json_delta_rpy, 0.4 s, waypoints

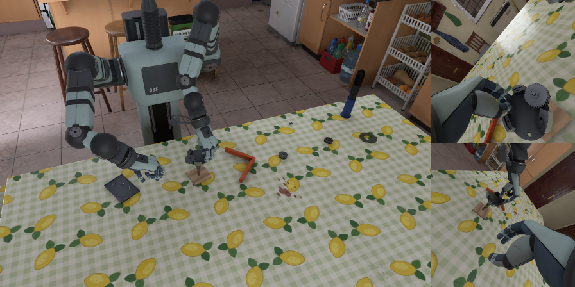R 549 -141 155, -1 0 -100, 3 100 0, 30, tips 12 18 105, 20 61 106, 5 61 105, -8 34 56. L 482 66 114, 0 -1 -100, -97 -22 0, 0, tips 13 -34 104, 20 -49 105, 5 -46 104, -8 -36 47. Base. Camera 1210 -169 882, -69 26 -68, 34 94 1

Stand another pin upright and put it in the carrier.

{"right": {"position": {"x": 0.4, "y": 0.0, "z": -0.1}, "grip": 0.37, "thumb": {"thumb_x": -0.1, "thumb_y": 0.0, "thumb_z": 0.0}, "middle": {"middle_x": 0.0, "middle_y": -0.2, "middle_z": 0.1}, "ring": {"ring_x": 0.0, "ring_y": 0.0, "ring_z": 0.1}}, "left": {"position": {"x": -1.6, "y": 0.1, "z": -1.1}, "grip": 0.00, "thumb": {"thumb_x": 1.1, "thumb_y": -7.0, "thumb_z": -2.1}, "index": {"index_x": -0.4, "index_y": 5.5, "index_z": -1.9}, "middle": {"middle_x": 0.1, "middle_y": 0.7, "middle_z": 0.0}, "ring": {"ring_x": 0.0, "ring_y": 0.0, "ring_z": -0.1}}, "base": {"forward": -0.1, "left": 0.2, "turn_left": 0.0}}
